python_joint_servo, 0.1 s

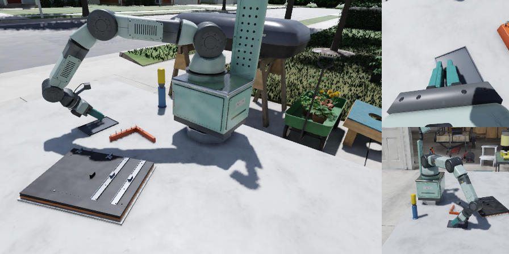R joints 48 77 3 65 -27 79 -19, 252 -426 32, -70 15 -70, 20 98 0, 13. Camera 778 489 527, -70 -53 -48, -61 79 3
arm.servo_j([0.844, 1.349, 0.056, 1.142, -0.478, 1.372, -0.332])
arm.gripper.move(0.013)

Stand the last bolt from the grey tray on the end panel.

arm.gripper.move(0.010)
